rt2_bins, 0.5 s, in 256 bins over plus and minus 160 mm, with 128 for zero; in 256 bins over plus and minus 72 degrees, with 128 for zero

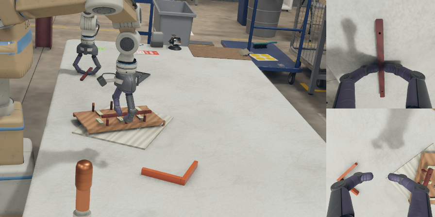R 369 -287 131, 0 0 -100, -20 98 0, 30, tips 0 -24 129, 0 23 130. L 384 521 -1, 0 0 -100, 92 -38 0, 8, tips 0 14 129, 0 -11 129. Base. Camera 27 -1711 739, 29 89 -36, 96 -27 9

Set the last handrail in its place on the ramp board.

0 128 128 128 128 128 128 194 128 128 128 128 128 128 127 127 165 128 128 128 255 128 128 128 128 129 128 128 128 128
